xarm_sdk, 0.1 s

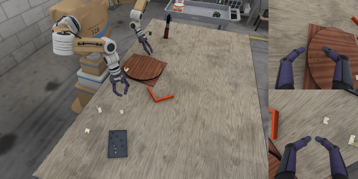R 445 -378 76, 29 -9 -95, -64 -76 -12, 10, tips 0 -14 146, 0 13 147. L 461 116 66, 65 -22 -73, -1 -96 29, 50, tips 0 34 146, 0 -33 147. Base. Camera 759 -1007 824, -25 65 -71, 93 37 1
right.set_servo_cartesian([445.4, -378.0, 76.0, -172.8, -15.9, -42.1])
right.set_gripper_position(69)
right.move_thumb(0.0, -13.9, 146.2)
right.move_index(0.0, 12.9, 146.6)
left.set_servo_cartesian([460.7, 116.3, 65.9, 158.4, -38.4, 13.5])
left.set_gripper_position(336)
left.move_thumb(0.0, 33.9, 146.4)
left.move_index(0.0, -32.6, 146.8)
base.move(0.0, 0.0, 0.0)

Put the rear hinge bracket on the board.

right.set_servo_cartesian([429.3, -415.1, 77.1, -177.5, -14.9, -47.8])
right.move_thumb(0.0, -14.1, 146.2)
right.move_index(0.0, 12.8, 146.5)
left.set_servo_cartesian([461.3, 116.8, 65.7, 158.4, -38.3, 13.6])
left.set_gripper_position(338)
left.move_index(0.0, -32.9, 146.9)
